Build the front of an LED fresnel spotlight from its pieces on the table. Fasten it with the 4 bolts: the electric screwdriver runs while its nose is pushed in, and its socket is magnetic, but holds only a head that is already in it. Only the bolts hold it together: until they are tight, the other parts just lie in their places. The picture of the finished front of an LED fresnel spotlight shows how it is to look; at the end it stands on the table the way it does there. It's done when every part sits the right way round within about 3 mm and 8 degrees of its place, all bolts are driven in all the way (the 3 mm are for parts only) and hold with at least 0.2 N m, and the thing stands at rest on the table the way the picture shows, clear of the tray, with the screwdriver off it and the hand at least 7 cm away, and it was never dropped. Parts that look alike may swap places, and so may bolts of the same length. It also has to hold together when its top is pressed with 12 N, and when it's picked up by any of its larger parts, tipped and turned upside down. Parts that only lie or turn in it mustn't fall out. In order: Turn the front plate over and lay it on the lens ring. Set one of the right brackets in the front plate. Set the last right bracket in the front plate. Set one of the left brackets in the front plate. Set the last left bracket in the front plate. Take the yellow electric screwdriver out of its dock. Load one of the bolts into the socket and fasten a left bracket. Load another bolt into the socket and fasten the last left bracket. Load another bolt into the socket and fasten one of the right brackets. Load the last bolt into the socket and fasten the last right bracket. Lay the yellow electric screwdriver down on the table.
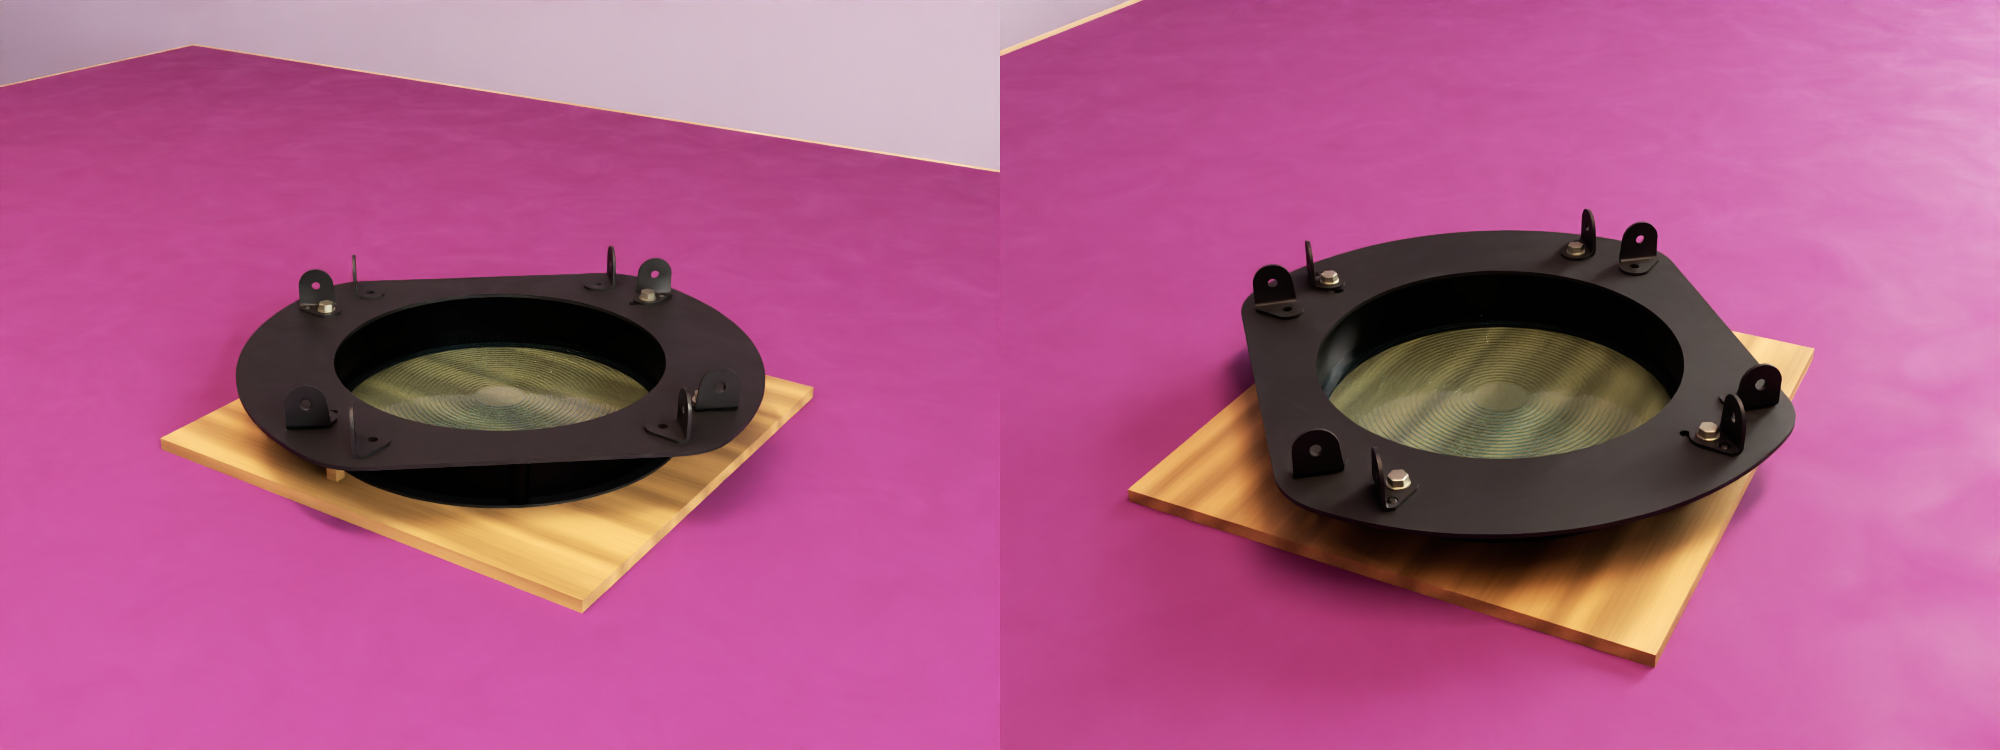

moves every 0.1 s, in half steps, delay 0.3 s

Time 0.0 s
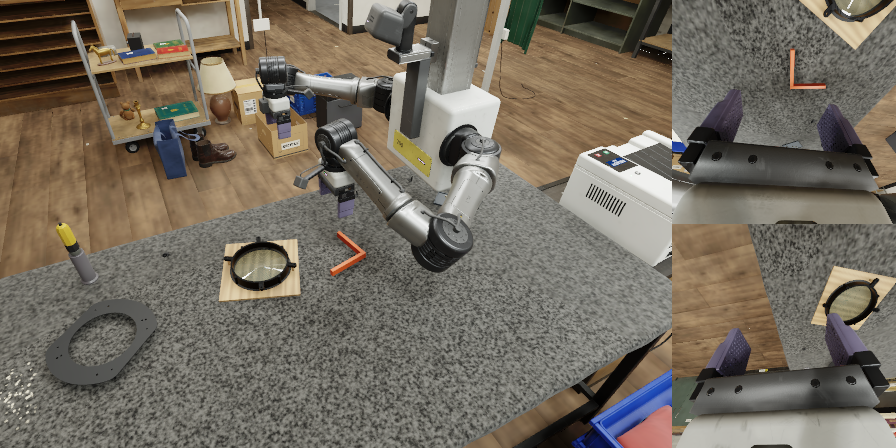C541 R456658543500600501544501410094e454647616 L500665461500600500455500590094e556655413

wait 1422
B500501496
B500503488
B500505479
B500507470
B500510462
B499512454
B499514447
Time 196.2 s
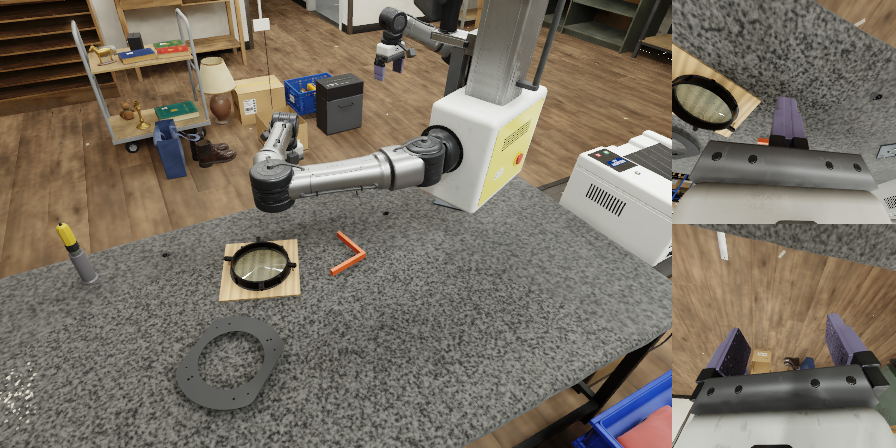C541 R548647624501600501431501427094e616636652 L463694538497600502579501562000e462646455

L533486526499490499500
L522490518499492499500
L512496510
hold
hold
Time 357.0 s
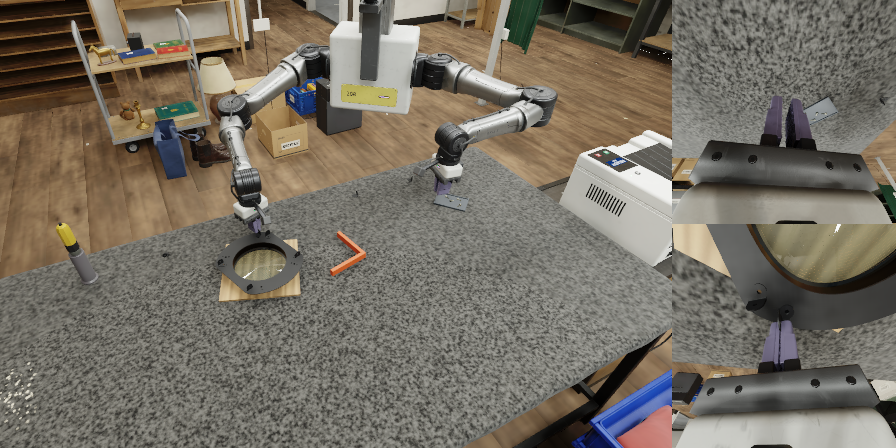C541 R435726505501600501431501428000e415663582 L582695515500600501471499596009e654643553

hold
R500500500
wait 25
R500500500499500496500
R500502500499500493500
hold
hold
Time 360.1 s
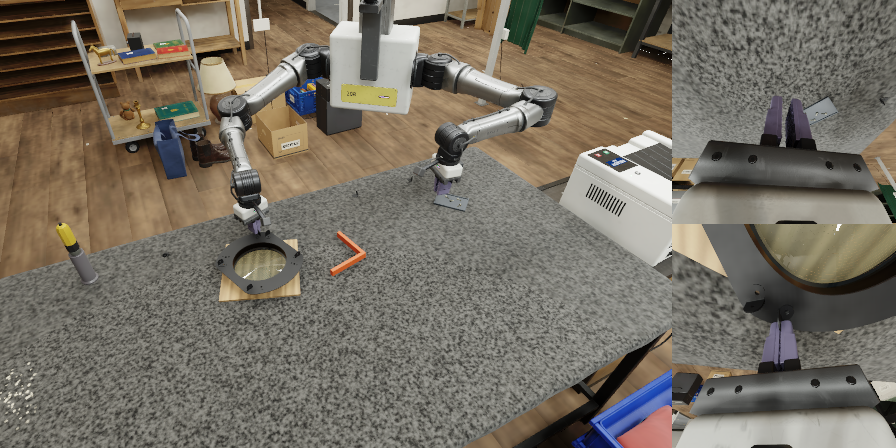C541 R435727505501600501431501428000e415664582 L582695515500600501471499596009e654643553

R500502500
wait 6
R500502500500500500514
R500502500500500500508
hold
hold
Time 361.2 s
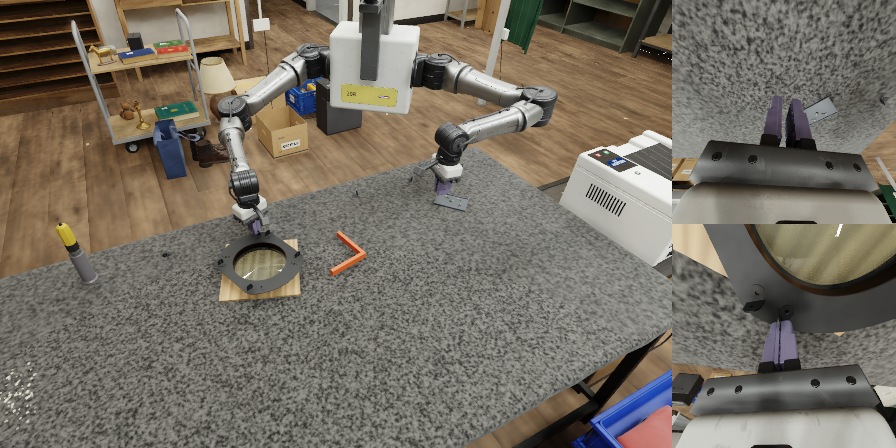C541 R435727505504600501431503428000e415664583 L582695515500600501471499596009e654643553

R500494500
R499482501500500500497
R499468501
R499460499
R500454497
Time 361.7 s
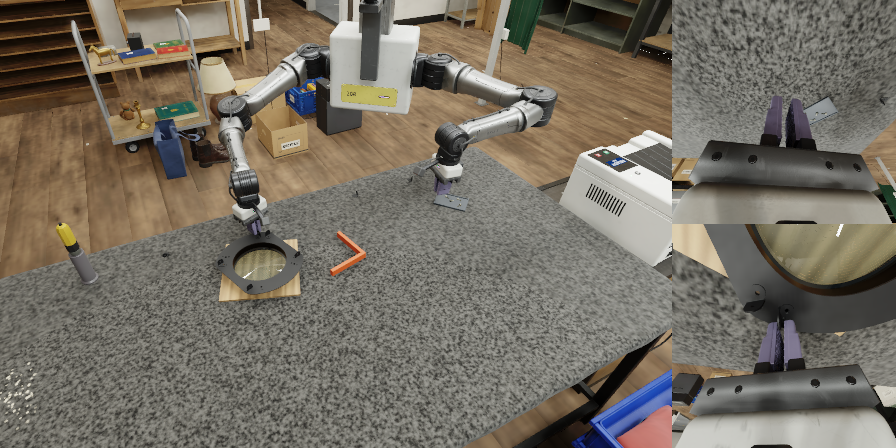C541 R435727505504600501431503428006e415665583 L582695515500600501471499596009e654643553

R503452497500500500497
R503456497
R501468499
R500482500
R499492501500500500504
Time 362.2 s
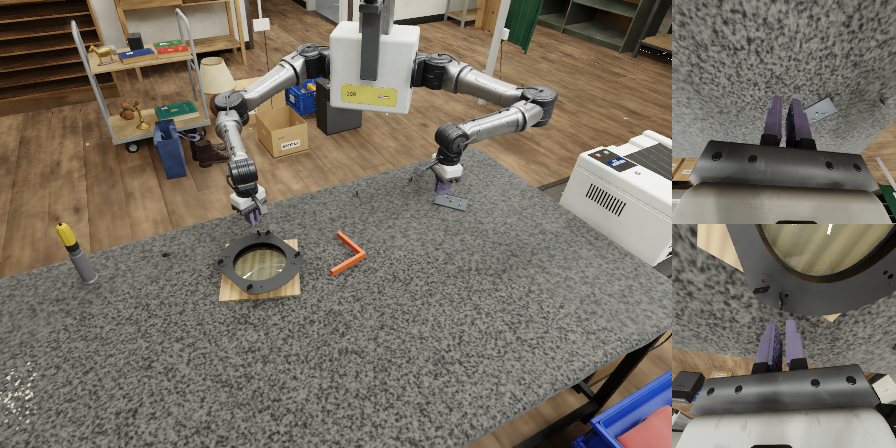C541 R435716505504600500431503428009e413660584 L582695515500600501471499596009e654643553

hold
R500500500
hold
hold
hold
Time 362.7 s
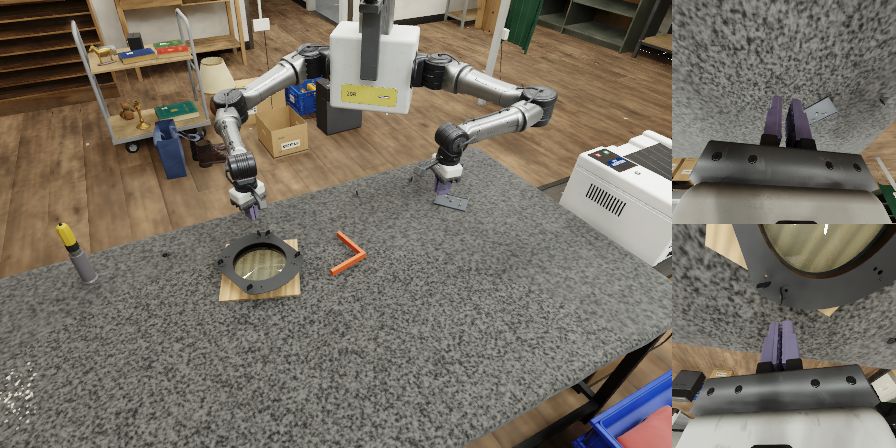C541 R435712505504600500431503428004e413658584 L582695515500600501471499596009e654643553

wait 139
R500502500500500500504
R501506499
R503512497501500501500
R506524494e512502492
R510534493500500503500
R510540493498500504500
R509540495
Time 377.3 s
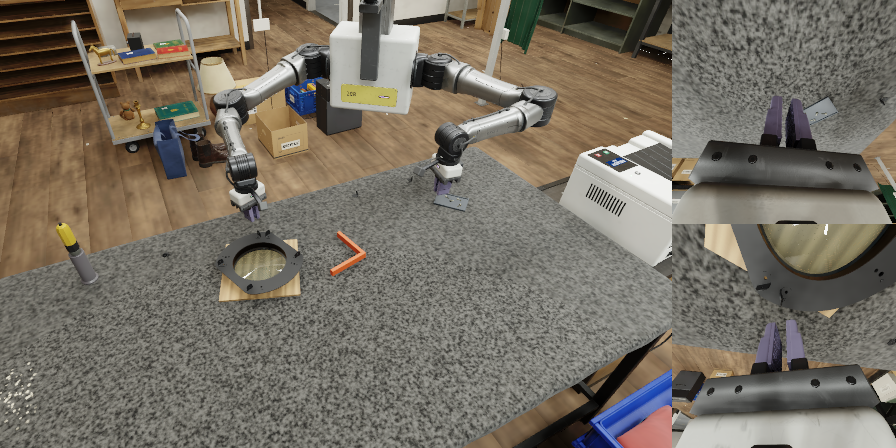C541 R435714504503600501431503428010e413659583 L582695515500600501471499596009e654643553

R506534497500500503500
R501530499
R500528500
R500524500
R500516500
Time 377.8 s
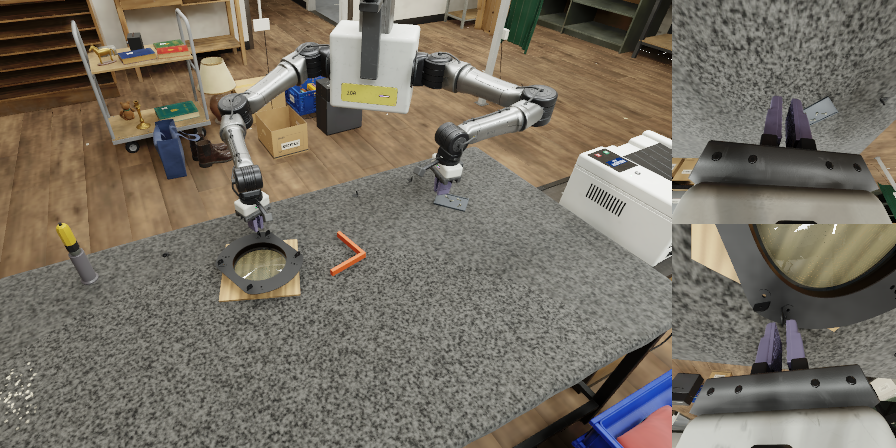C541 R437723503501600500430501428010e417662581 L582695515500600501471499596009e654642553

hold
hold
R500498500500500500497
hold
R500500500500500500509
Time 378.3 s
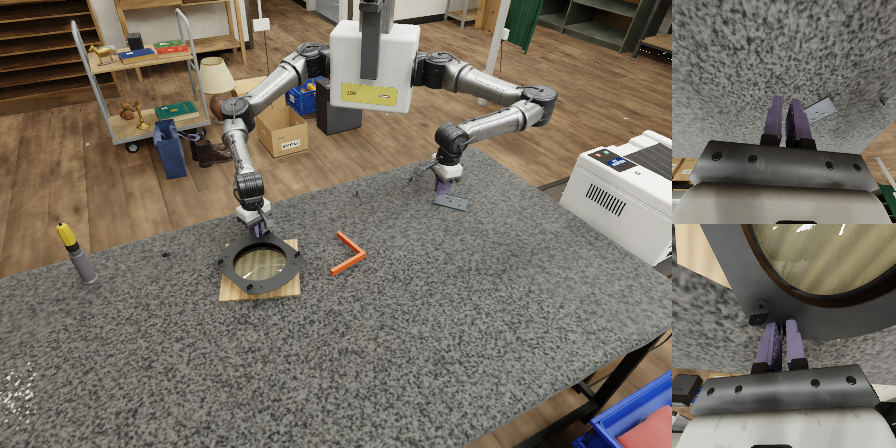C541 R437728503501600500430501428010e418665581 L582695515500600501471499596009e654642553

hold
hold
R500500500500500500497
hold
R500500500500500500497
hold
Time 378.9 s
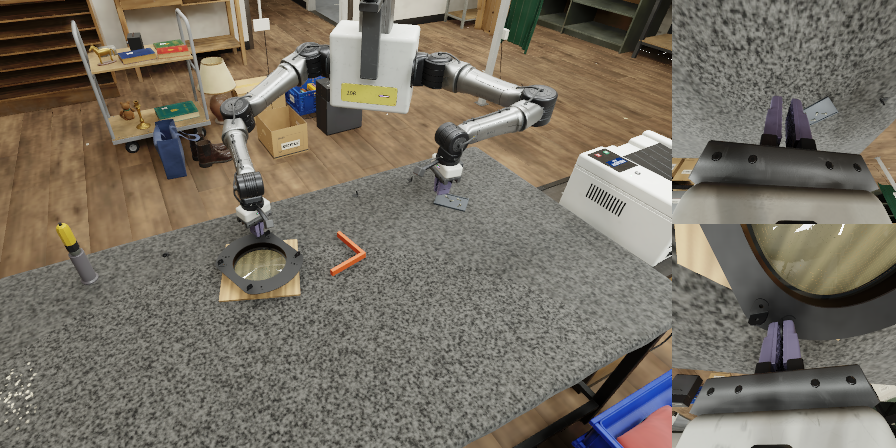C541 R437728503501600500430501428004e418665581 L582695515500600501471499596009e654642553

hold
R500500500500500500497
hold
hold
R500500500500500500509
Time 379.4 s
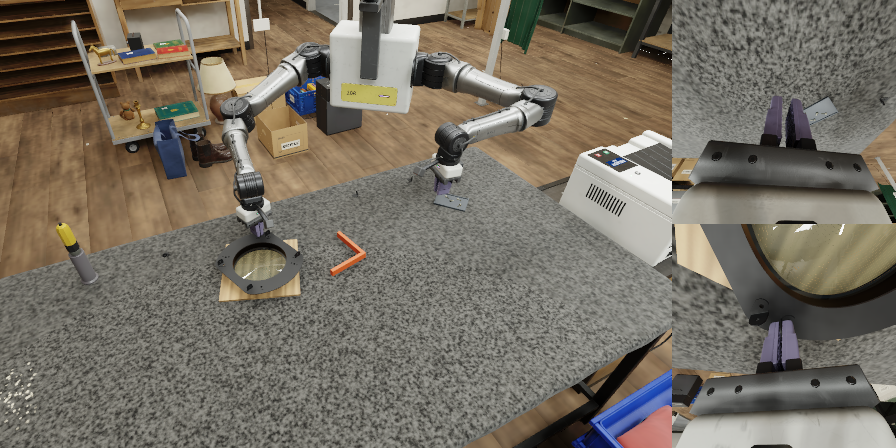C541 R437728503501600500430501428002e418665581 L582695515500600501471499596009e654642553

hold
hold
R500500500500500500497
hold
hold
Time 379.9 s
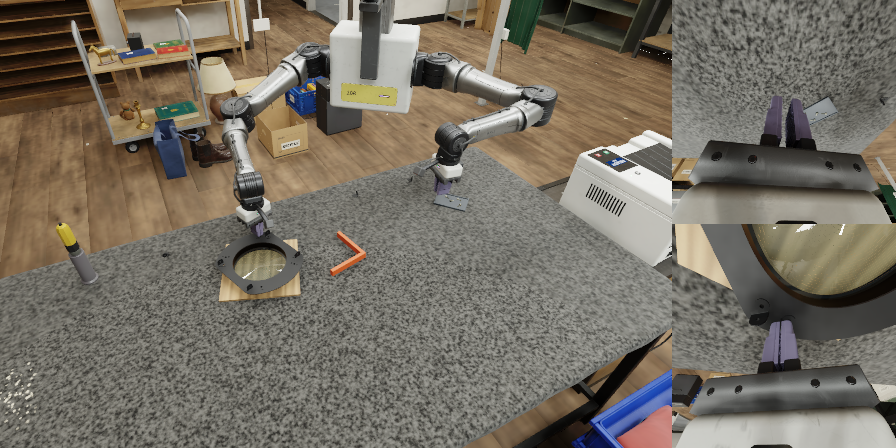C541 R437728503501600500430501428001e418665581 L582695515500600501471499596009e654642553

R500500500500500500509
R500500500500500500490
hold
hold
R500500500500500500514
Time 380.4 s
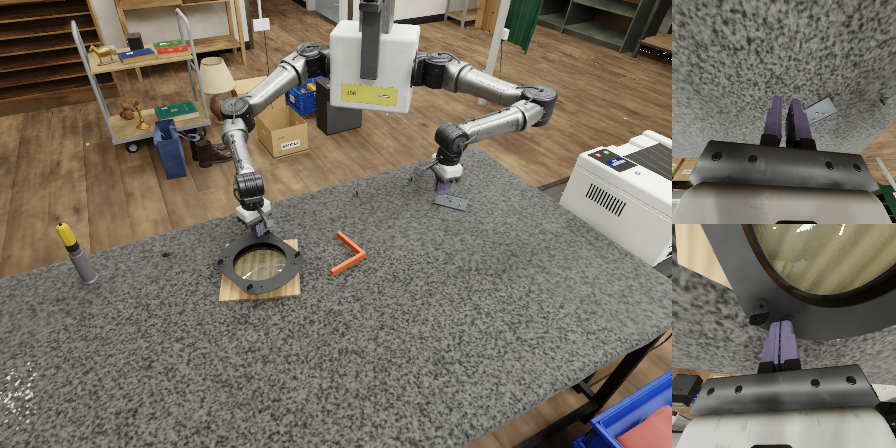C541 R437728503501600500430501428000e418665581 L582695515500600501471499596009e654642553

R500500500500500500508
hold
hold
hold
hold
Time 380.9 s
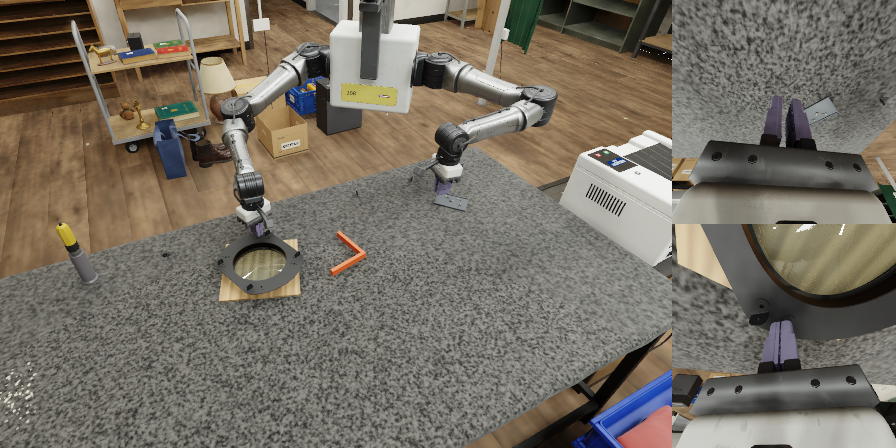C541 R437728503501600500430501428000e418665581 L582695515500600501471499596009e654642553

R500494500
R500480500
R500468500
R499460499
R499456499
R501452499
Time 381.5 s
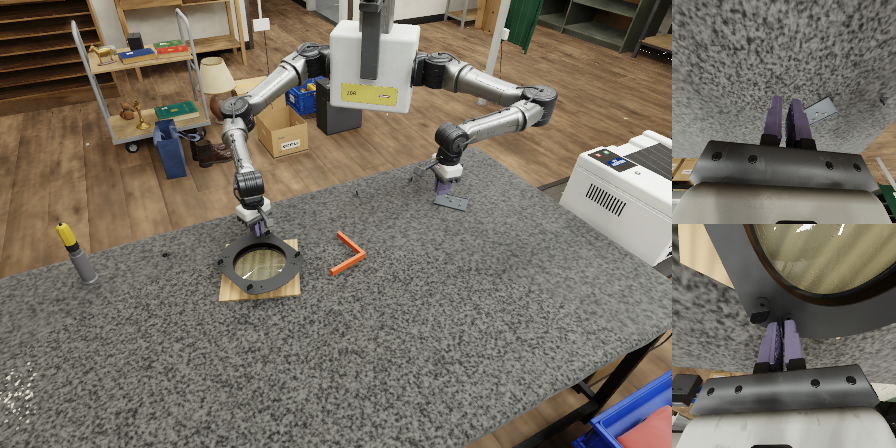C541 R437726503501600500431501428007e418664581 L582695515500600501471499596009e654642553

R500458500
R500468500e496478498
R500482500
hold
hold
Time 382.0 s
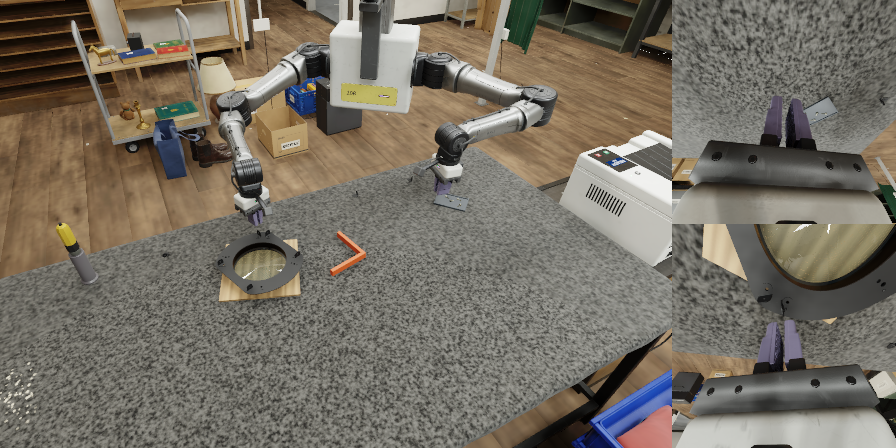C541 R437715503501600500430501428007e416659581 L582695515500600501471499596009e654642553

hold
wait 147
L499500501
L491502505500504500500
L484506512500512500500
L473514523500520500500
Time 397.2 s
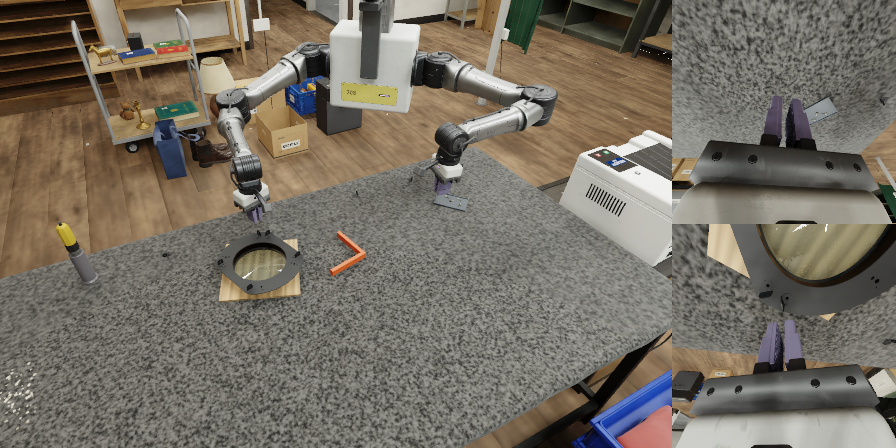C541 R437713503501600500430501428007e415657581 L582695515500600501471499596009e654642553

L461520534500528500500
L454522541500532500500
L454520544500534500500
L452522545500536500500
L452524545500536500500
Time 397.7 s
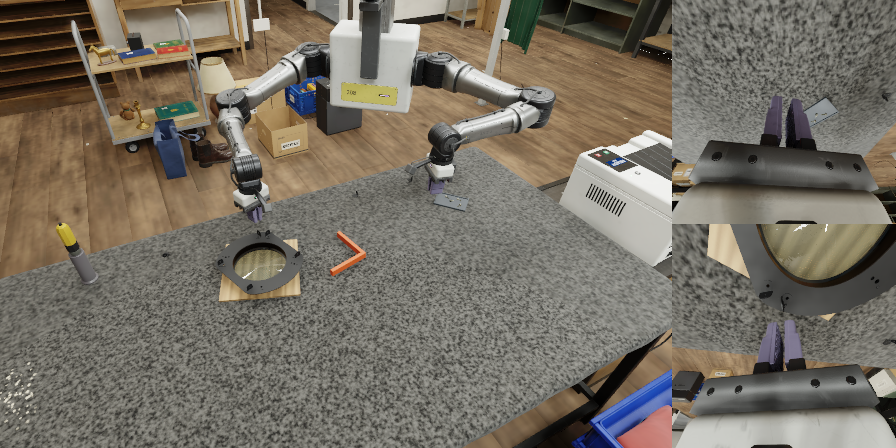C541 R437713503501600500430501428007e415657581 L576697519501600501484499599009e651643551

L452524545500536500500
L452522545500534500500
L451520547501534501500
L449520545501534501500e455508473
L449522545500536500500
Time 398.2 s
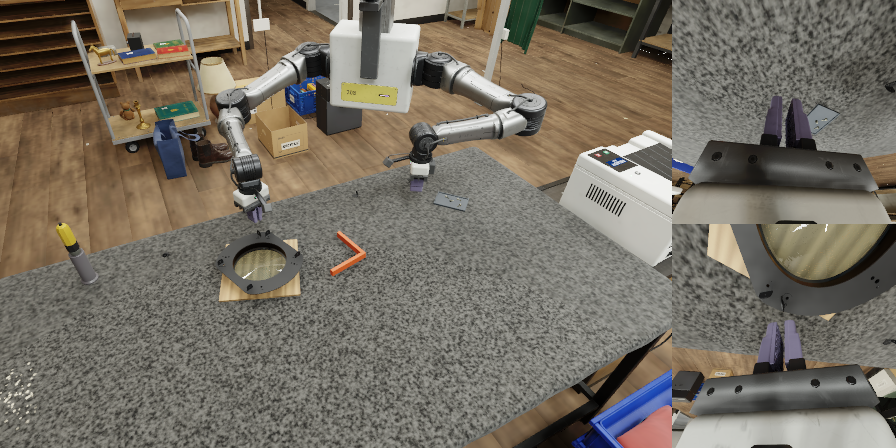C541 R437713503501600500430501428007e415657581 L564703531501600500515500599009e644647545

L449524545500536500500
L451522547500536500500
R499500501 L451524547500534500500
L449522545500534500500
L449522545501536501500
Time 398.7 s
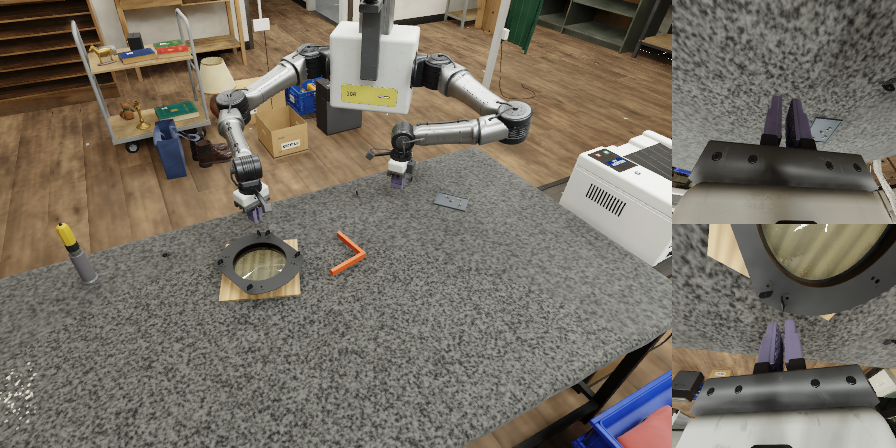C541 R437713503501600500430501428007e415658581 L551709543501600500545499589009e632650539

L449524545501536501500
L451524547500536500500
L451522547500534500500
L451520547500534500500
L451522547500536500500e429512493
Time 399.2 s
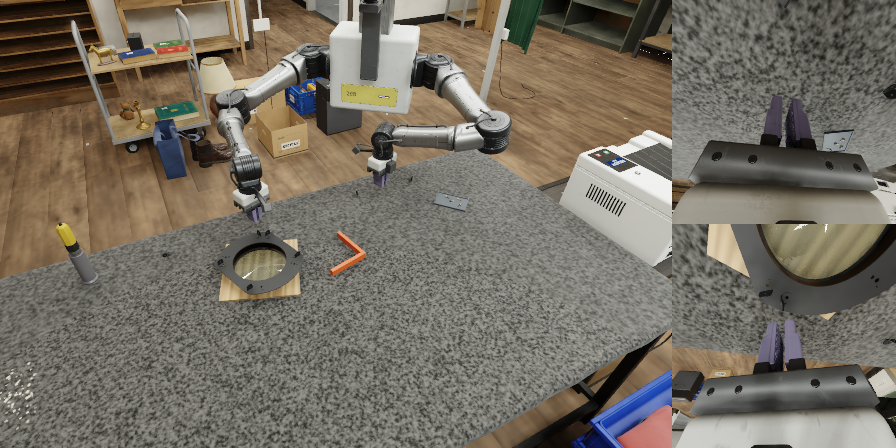C541 R437713503501600500430501428007e415658581 L538715555501600500571499571009e616655533

L454522547500536500500
L454520544500534500500
L458520537501530501500
L470514529501522501500
L484510518500514500500
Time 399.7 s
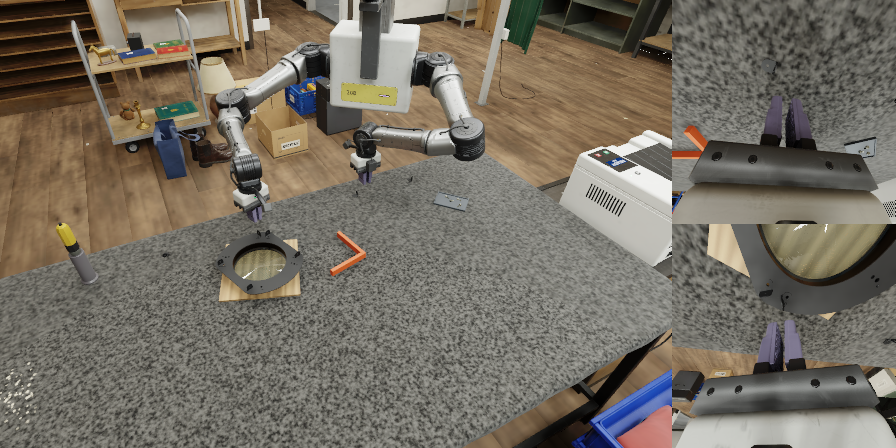C541 R437713503501600500430501428007e415657581 L525720567501600500589499545009e597659531

hold
L499500501
hold
hold
hold
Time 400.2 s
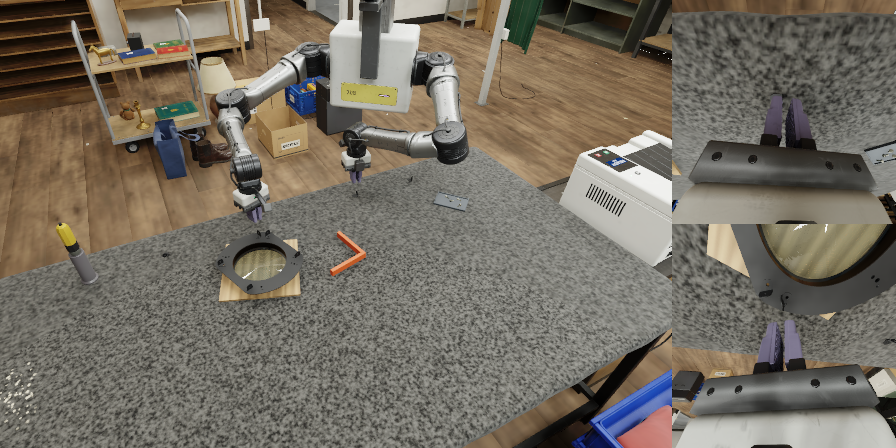C541 R437713503501600500430501428007e415657581 L519724573501600500596499529009e587662532

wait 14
L500506500
L501512499
L500524500499498501500
L500536500
L500540500
L500538500500498500500
L501532501
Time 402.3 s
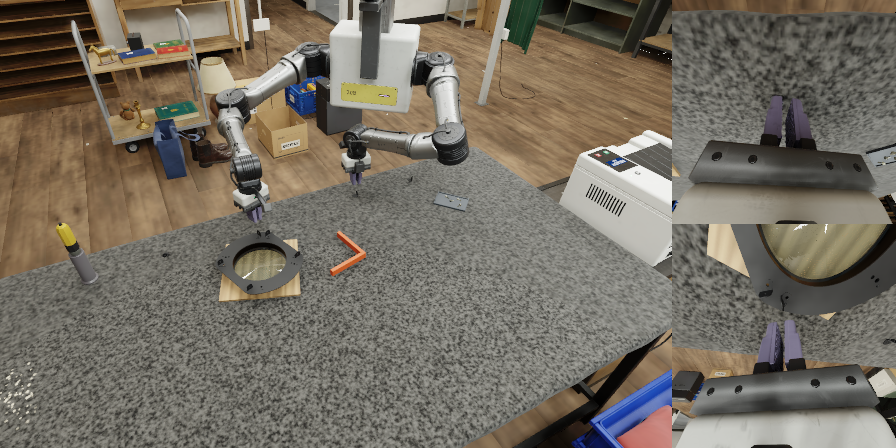C541 R437713503501600500430501428007e415657581 L519726573501600499596499529009e587664532

L501528501
L500518500
L500506500
hold
L500498500500500500497
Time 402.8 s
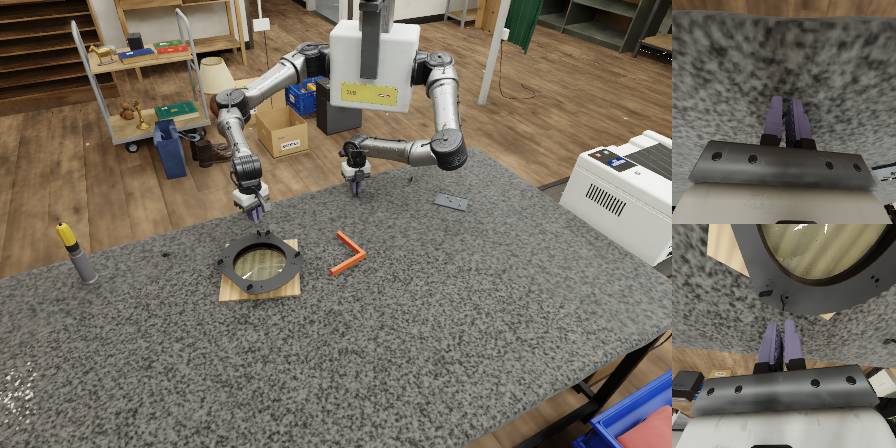C541 R437713503501600500430501428007e415657581 L519735573501600499595500530009e588669533

L500500500
hold
hold
L500500500500500500497
hold
hold
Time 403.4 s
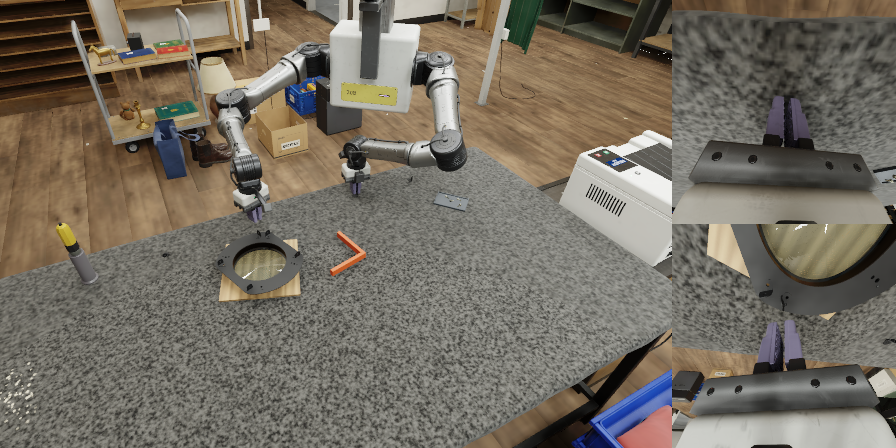C541 R437713503501600500430501428007e415657581 L519736573501600499595500530003e587670534

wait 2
L500500500500500500509
L500498500
L500490500
L500478500
L500464500
L500454500
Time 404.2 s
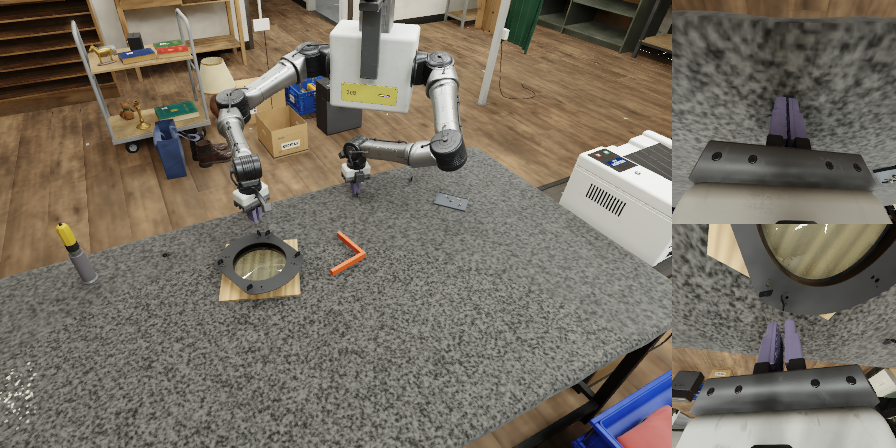C541 R437713503501600500430501428007e415657581 L519736573501600499595500530001e588670534

L500450500
L500452500
L500462500
L500476500
L500490500
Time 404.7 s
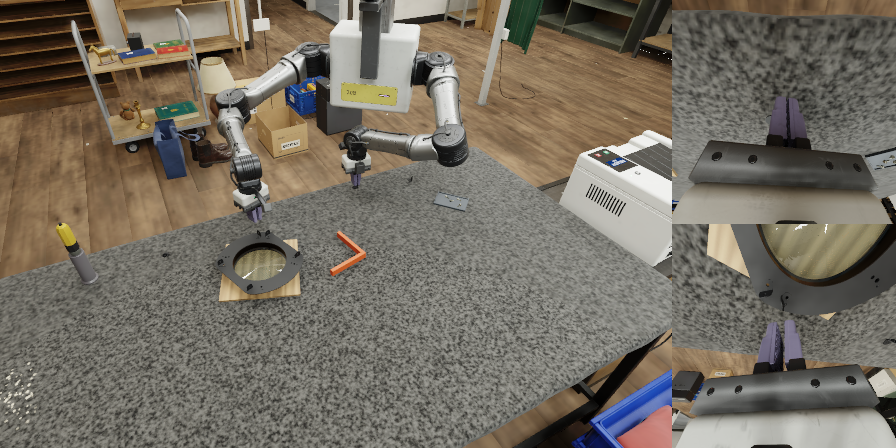C541 R437713503501600500430501428007e415657581 L519725573501600499595500530001e588665532

hold
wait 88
B500500501
B500500509
B500500525
B500500543
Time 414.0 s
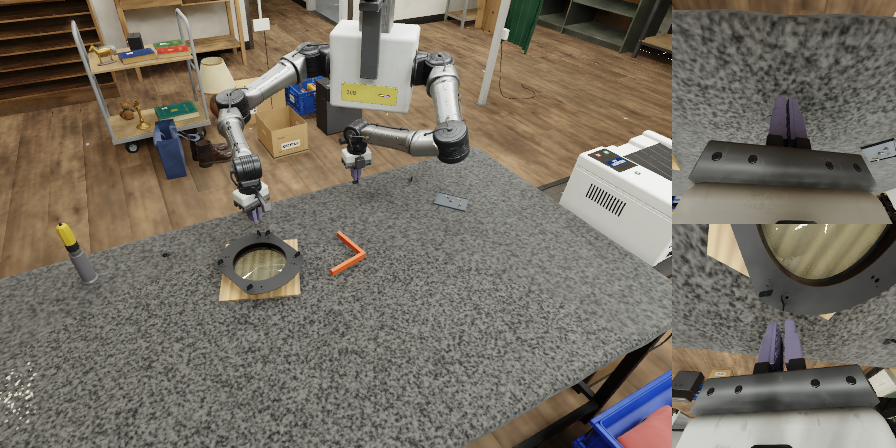C541 R437713503501600500430501428007e415657581 L519721573501600499595500530001e588661531

B500500558
B500500567
B500500570
B500500566
B500500557
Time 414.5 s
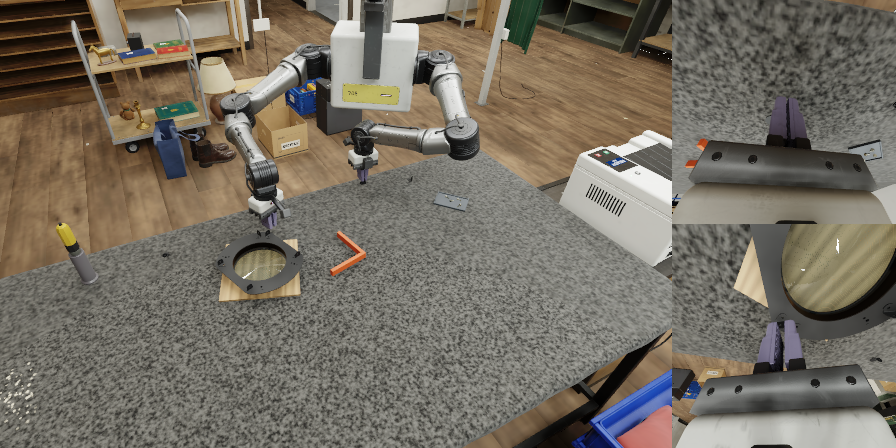C541 R453713493501600501439501421007e423657569 L527721572501600499591500541001e600661537

B500500544
B500500527
B500500513
B500500514
B500500528
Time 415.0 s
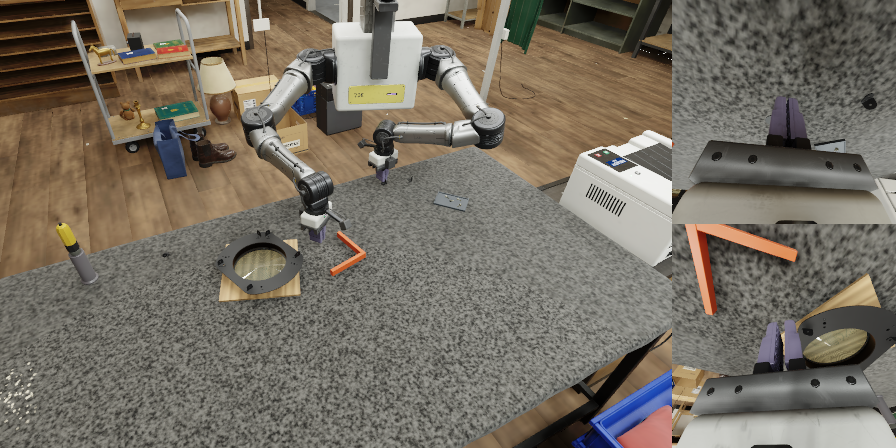C541 R489713479500600501457501410007e443657546 L543721571501600499580500559001e622661554

B500500547
B500500561
B500500568
R500500500 B500500569
B500500565
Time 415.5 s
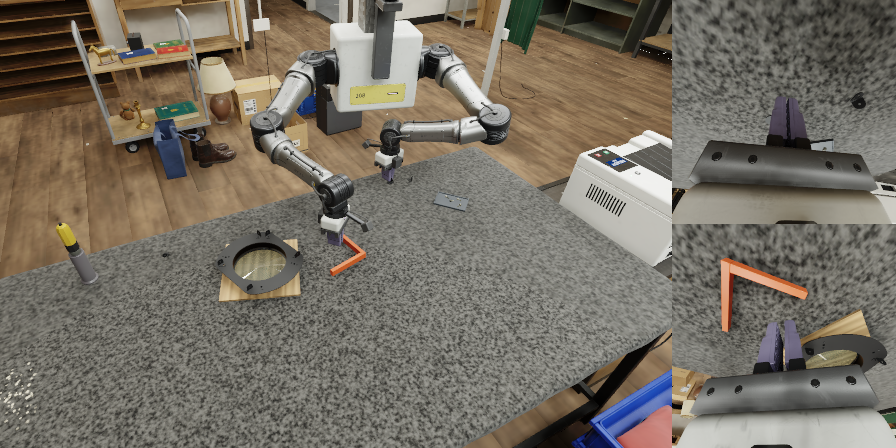C541 R504713475500600501466501406007e452657538 L549721572501600500575500567001e630661562

B500500556
B500500542
B500500525
B503500509
B511500500
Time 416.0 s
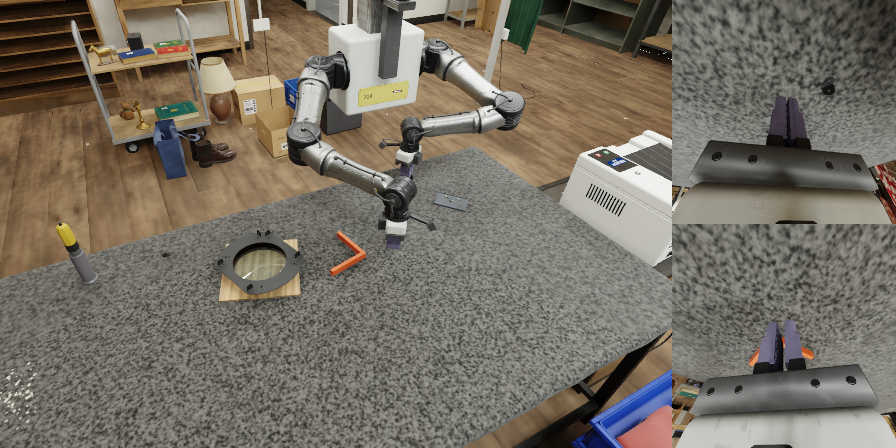C541 R545713472500600501488501401007e480657521 L567721578501600500557500582001e647661586

B519500499
B518500500
B512500500
B512500500
B517500500
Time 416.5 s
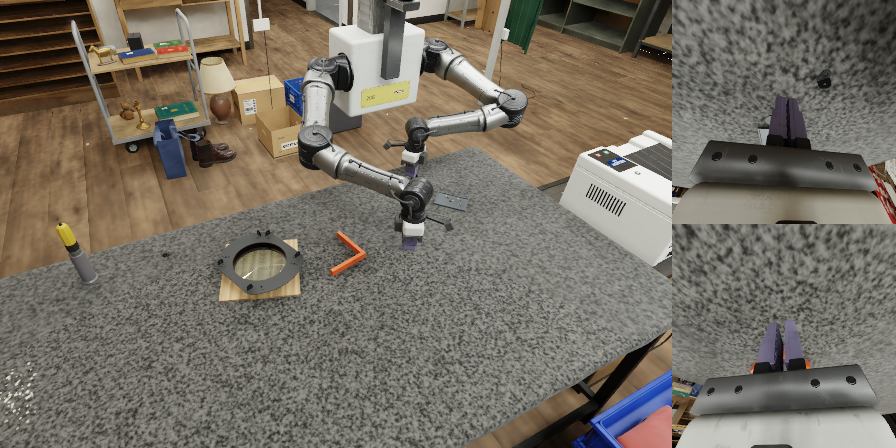C541 R553713470500600501493501400007e487657515 L571721576501600500554500584001e651661587

B517500500
hold
hold
hold
hold
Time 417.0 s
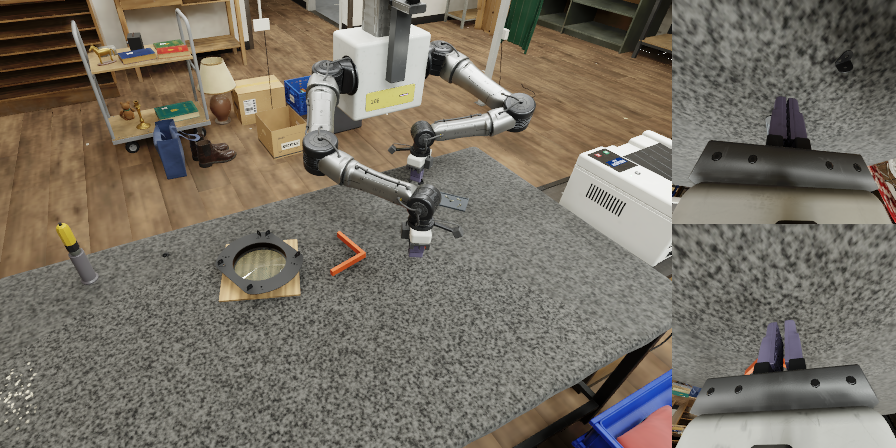C541 R557713462500600501493501400007e490657508 L575721569501600500554500584001e655661580

hold
hold
hold
hold
hold
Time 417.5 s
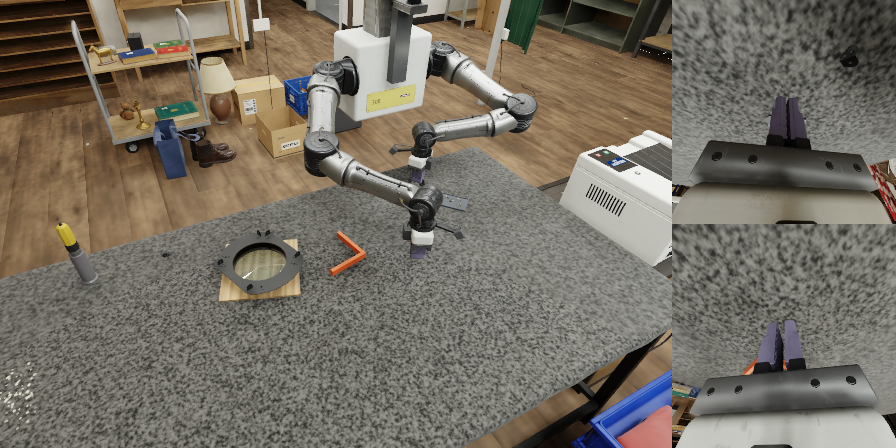C541 R558713462500600501493501400007e490657508 L575721568501600500554500584001e655661580

hold
hold
hold
hold
hold
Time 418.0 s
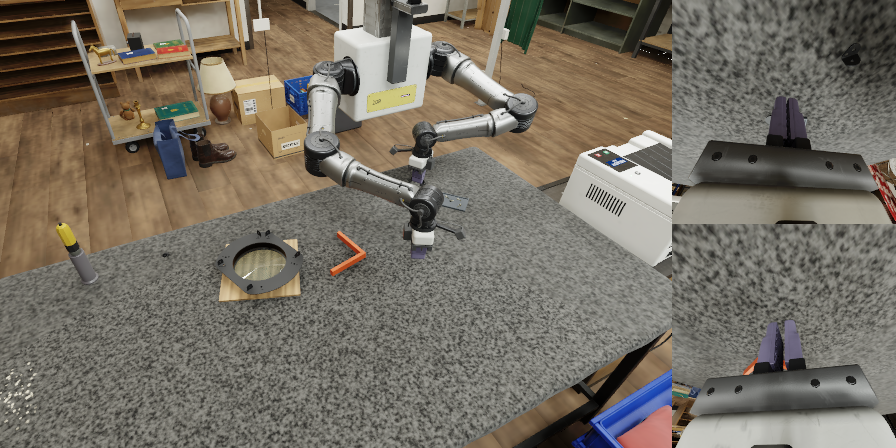C541 R558713462500600501493501400007e490657508 L575721568501600500554500584001e655661580

hold
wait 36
R500500503500496497503 L499498499
R500500517495488489500 L496496493500504503500
R498500530492480480500 L491490484503510506500
R496498537491476476500 L481480471505516511500
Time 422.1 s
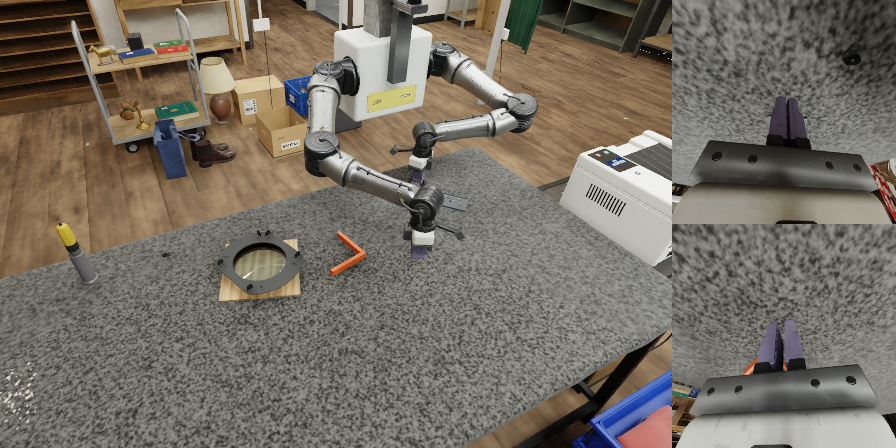C541 R558713462500600501493501400007e490657508 L575721568501600500554500584001e655661580

R499498537489474474500 L474472458504520516500
R501496535489474474500 L473468451505524517500
R501498535489474474500 L472468450507528519500
R500498538489474474500 L467466448508528520500
R499498540491474476500 L467464448505528520500
